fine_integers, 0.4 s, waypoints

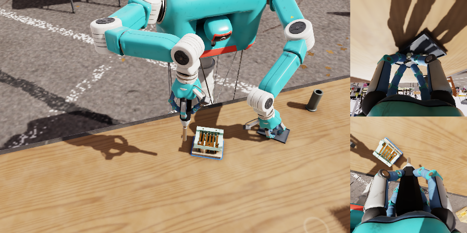R 526 -284 264, 0 1 -100, -49 -87 -1, 27, tips 0 -20 123, 21 0 123, 0 20 122, -19 0 123. L 517 98 23, 4 48 -87, -76 -55 -34, 19, tips 0 16 123, 16 0 123, 0 -16 123, -16 0 123. Base. Camera 1136 -525 922, -65 22 -72, 31 95 1
52564,-28440,26405,-30305,7958,18,2693,0,-2035,12266,2109,0,12284,0,1998,12228,-1878,0,12255,51748,9838,2290,-24067,11256,2366,1869,0,1635,12318,1613,0,12304,0,-1574,12305,-1565,0,12316,0,0,0

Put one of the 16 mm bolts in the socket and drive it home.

52518,-28493,26503,-30303,8035,-56,1231,100,364,10866,-1390,-400,9986,400,-903,10329,1127,-400,10154,51715,9958,1945,-24073,11263,2348,1332,0,1178,12285,1113,0,12304,0,-1074,12305,-1065,0,12316,0,-2,4
